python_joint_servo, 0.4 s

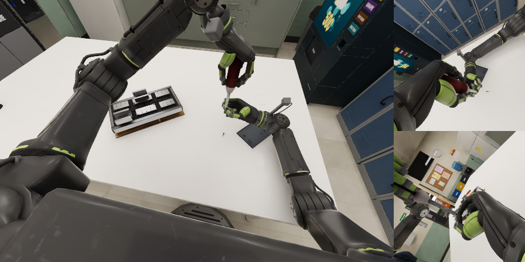R joints 29 13 -21 71 119 -72 9, 473 -4 149, -56 81 19, 82 57 0, 0, tips 19 41 106, 20 54 107, 7 45 63, -10 43 56, -22 42 51. L joints 81 19 -54 91 85 -88 -8, 476 -13 274, -1 3 -100, -25 97 3, 26, tips 14 -23 124, 23 -64 125, 6 -65 124, -10 -43 56, -22 -42 51. Torso joints 359. Base. Head 12 56. Camera 93 14 556, 55 12 -83, 21 -98 0
right.servo_j([0.506, 0.228, -0.363, 1.238, 2.072, -1.265, 0.158])
right.gripper.move(0.000)
right.move_thumb(0.019, 0.041, 0.106)
right.move_index(0.020, 0.054, 0.107)
right.move_middle(0.007, 0.045, 0.063)
right.move_ring(-0.010, 0.043, 0.056)
right.move_little(-0.022, 0.042, 0.051)
left.servo_j([1.406, 0.325, -0.940, 1.583, 1.482, -1.534, -0.138])
left.gripper.move(0.026)
left.move_thumb(0.014, -0.023, 0.124)
left.move_index(0.023, -0.064, 0.125)
left.move_middle(0.006, -0.065, 0.124)
left.move_ring(-0.010, -0.043, 0.056)
left.move_little(-0.022, -0.042, 0.051)
torso.move(0.359)
base.move(0.000, 0.000, 0.000)
head.move(0.207, 0.971)

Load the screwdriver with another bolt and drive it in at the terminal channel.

right.servo_j([0.510, 0.230, -0.362, 1.240, 2.072, -1.265, 0.165])
right.move_thumb(0.019, 0.044, 0.104)
right.move_index(0.020, 0.050, 0.105)
right.move_ring(-0.010, 0.042, 0.056)
right.move_little(-0.022, 0.042, 0.050)
left.servo_j([1.408, 0.325, -0.939, 1.582, 1.483, -1.535, -0.138])
left.gripper.move(0.011)
left.move_thumb(0.015, -0.038, 0.121)
left.move_index(0.022, -0.057, 0.123)
left.move_middle(0.006, -0.059, 0.122)
left.move_little(-0.021, -0.042, 0.051)
